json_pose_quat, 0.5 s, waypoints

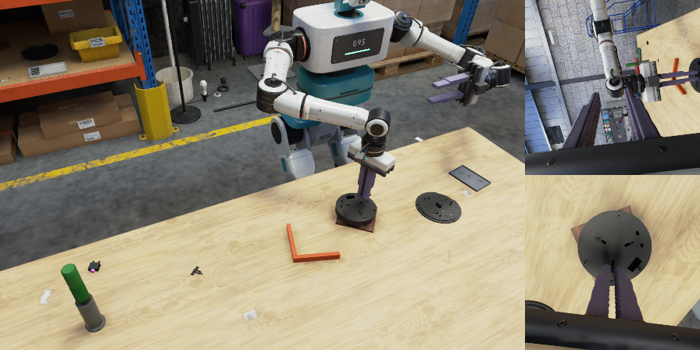R 528 -190 72, 0 2 -100, -95 -32 0, 8. L 473 52 333, 0 -100 0, 0 0 -100, 39. Base. Camera 1231 -852 927, -69 32 -65, 42 91 0
{"right": {"position": [0.528, -0.190, 0.072], "rotation": [0.007, -0.812, 0.584, 0.006], "gripper": 0.008}, "left": {"position": [0.473, 0.052, 0.333], "rotation": [0.002, 0.000, 0.708, -0.706], "gripper": 0.039}, "base": [0.000, 0.000, 0.000]}

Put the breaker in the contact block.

{"right": {"position": [0.530, -0.192, 0.054], "rotation": [0.001, -0.819, 0.574, -0.003], "gripper": 0.007}, "left": {"position": [0.472, 0.051, 0.331]}}
